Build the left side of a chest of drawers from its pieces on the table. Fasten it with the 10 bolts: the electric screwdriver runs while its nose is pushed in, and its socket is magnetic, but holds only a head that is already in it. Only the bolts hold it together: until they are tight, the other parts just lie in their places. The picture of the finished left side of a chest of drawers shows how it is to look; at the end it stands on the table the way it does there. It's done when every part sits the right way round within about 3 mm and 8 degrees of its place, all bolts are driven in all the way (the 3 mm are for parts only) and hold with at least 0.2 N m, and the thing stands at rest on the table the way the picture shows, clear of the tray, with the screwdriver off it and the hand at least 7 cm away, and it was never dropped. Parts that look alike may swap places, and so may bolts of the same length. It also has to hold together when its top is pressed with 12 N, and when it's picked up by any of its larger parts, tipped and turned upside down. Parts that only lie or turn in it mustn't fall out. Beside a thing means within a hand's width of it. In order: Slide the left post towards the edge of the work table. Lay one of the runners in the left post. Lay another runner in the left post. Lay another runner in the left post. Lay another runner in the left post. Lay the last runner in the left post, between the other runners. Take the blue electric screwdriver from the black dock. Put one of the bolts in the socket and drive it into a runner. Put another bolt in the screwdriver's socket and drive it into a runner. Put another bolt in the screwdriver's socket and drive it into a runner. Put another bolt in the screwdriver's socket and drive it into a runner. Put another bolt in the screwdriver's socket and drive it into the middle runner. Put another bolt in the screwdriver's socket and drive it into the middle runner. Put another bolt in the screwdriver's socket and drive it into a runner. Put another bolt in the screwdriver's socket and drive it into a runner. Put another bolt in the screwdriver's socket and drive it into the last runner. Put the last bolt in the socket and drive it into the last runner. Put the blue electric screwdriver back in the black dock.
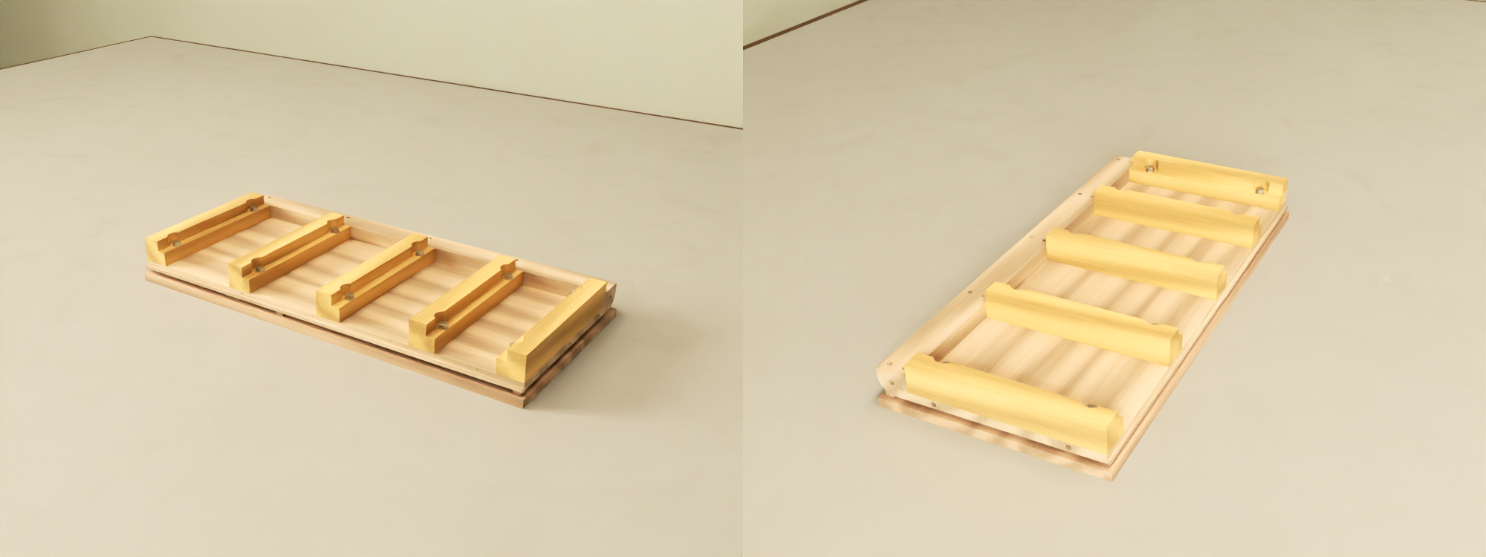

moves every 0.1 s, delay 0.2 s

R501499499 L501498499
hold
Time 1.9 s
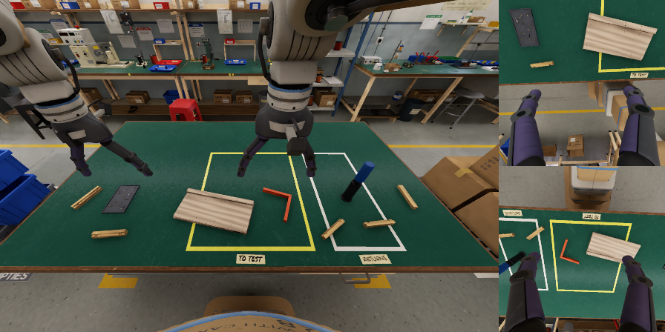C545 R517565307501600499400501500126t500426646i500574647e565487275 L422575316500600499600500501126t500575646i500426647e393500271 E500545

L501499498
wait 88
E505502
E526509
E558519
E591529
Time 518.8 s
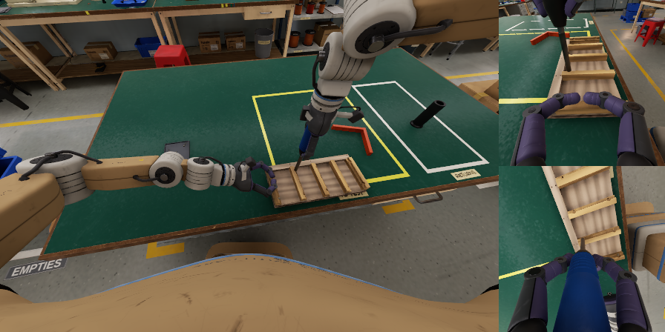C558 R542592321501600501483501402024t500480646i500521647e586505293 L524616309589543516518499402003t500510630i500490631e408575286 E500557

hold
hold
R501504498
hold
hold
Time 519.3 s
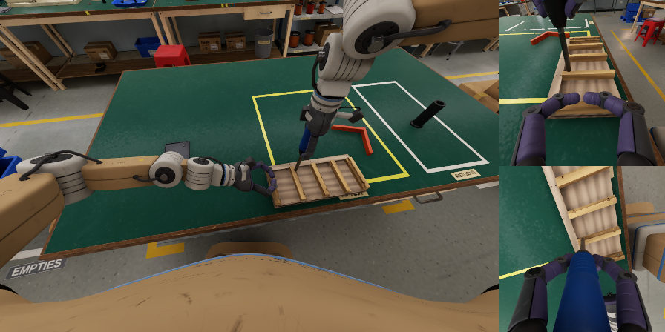C558 R542593321501600501483501402024t500481646i500521647e586505294 L524616309589543516518499402003t500510630i500490631e408575286 E500557

R500503499
hold
hold
hold
R501503498
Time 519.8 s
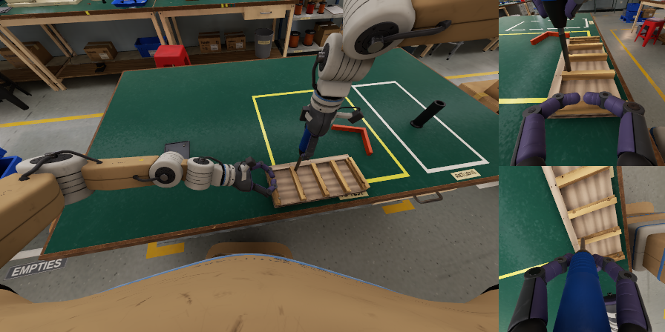C558 R542593321501600501483501402024t500481646i500521647e586505294 L524616309589543516518499402003t500510630i500490631e408575286 E500557

hold
hold
R500504499
hold
hold
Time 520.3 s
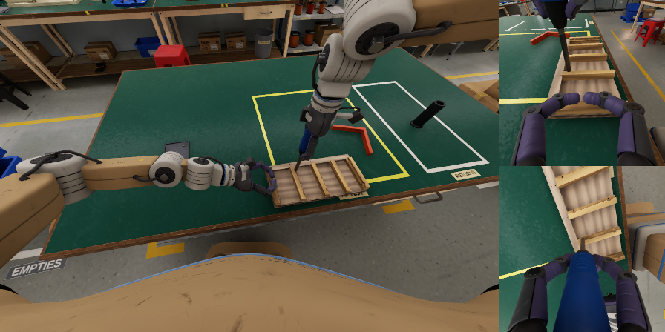C558 R542593321501600501483501402024t500481646i500521647e586505294 L524616309589543516518499402003t500510630i500490631e408575286 E500557

hold
R501503498
hold
hold
hold
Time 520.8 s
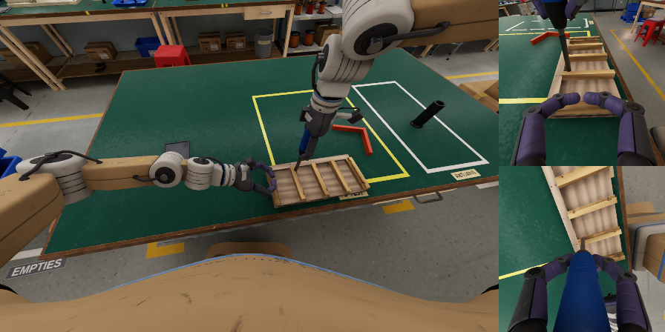C558 R542593321501600501483501402024t500480646i500521647e586505294 L524616309589543516518499402003t500510630i500490631e408575286 E500557

R500503499
hold
hold
R501504498
hold
